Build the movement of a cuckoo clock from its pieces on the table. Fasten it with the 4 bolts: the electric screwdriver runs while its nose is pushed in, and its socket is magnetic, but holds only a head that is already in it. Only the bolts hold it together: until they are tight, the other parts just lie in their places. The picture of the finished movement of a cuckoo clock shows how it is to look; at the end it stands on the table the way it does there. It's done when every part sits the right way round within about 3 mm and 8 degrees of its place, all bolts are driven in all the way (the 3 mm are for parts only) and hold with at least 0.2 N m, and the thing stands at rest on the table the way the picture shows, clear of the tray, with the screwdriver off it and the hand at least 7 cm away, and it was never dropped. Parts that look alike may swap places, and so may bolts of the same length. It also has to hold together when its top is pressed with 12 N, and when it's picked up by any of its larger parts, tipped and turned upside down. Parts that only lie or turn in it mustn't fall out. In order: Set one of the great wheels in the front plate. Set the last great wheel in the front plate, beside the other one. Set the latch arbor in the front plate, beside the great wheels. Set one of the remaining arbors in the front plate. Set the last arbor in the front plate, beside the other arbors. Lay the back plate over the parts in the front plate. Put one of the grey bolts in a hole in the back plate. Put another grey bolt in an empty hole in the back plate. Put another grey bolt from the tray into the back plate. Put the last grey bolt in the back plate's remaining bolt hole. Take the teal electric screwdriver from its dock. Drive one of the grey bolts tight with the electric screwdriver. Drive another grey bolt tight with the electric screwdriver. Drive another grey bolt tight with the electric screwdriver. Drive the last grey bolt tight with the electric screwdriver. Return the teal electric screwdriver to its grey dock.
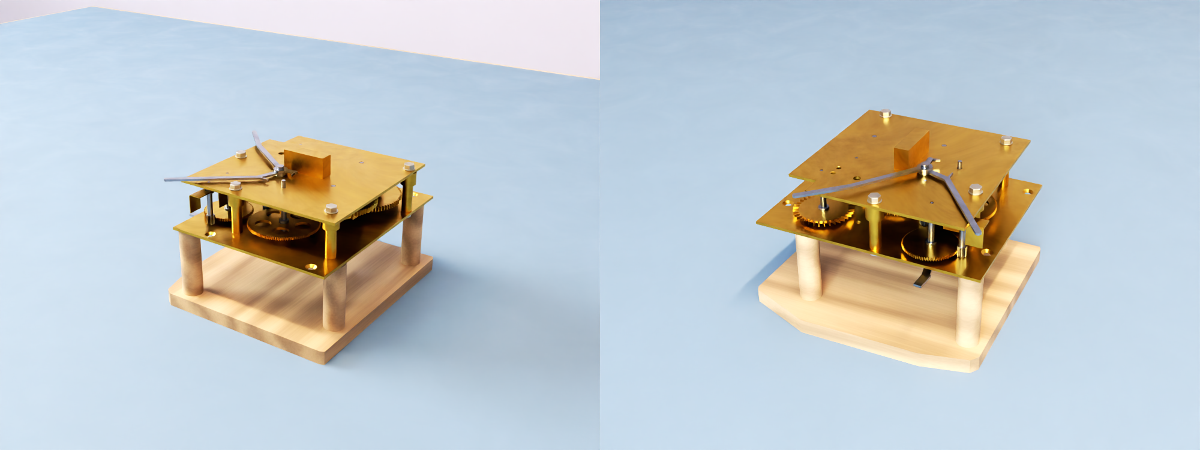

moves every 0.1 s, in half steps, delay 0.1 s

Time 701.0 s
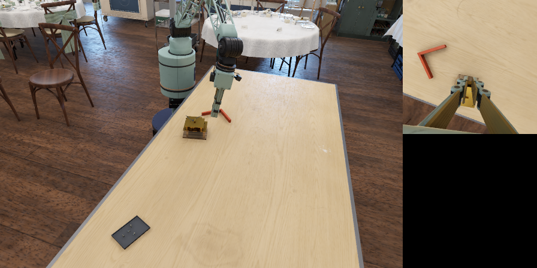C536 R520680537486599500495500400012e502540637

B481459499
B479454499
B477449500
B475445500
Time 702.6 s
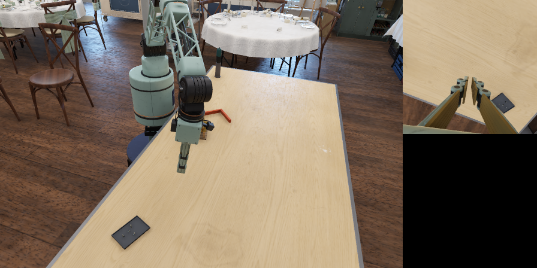C536 R482680435486599501494500400012e465540535

B483461500
B485466500
B488473500
B491480500
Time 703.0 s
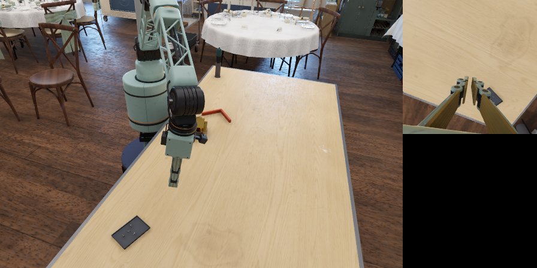C536 R477680419486599501494500400012e460540519

B494487500
hold
hold
hold
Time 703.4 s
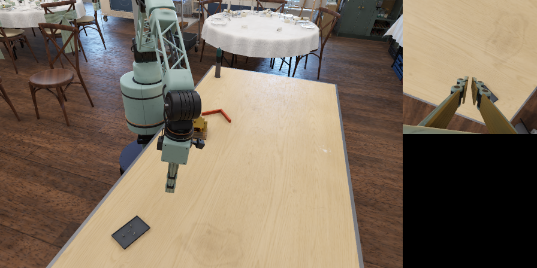C536 R475680416486599501494501400012e458541515

hold
hold
hold
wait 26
R497502497
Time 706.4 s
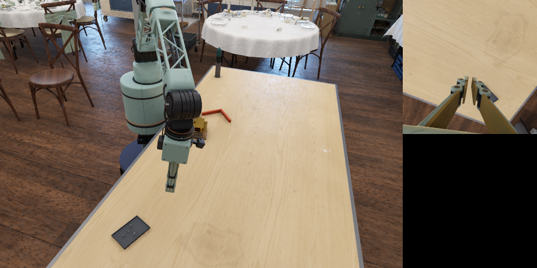C536 R475680416486599501494500400012e459540516

R489514481499504498500
R476528462499508496500
R465542446499514493500
R459548432497518490500
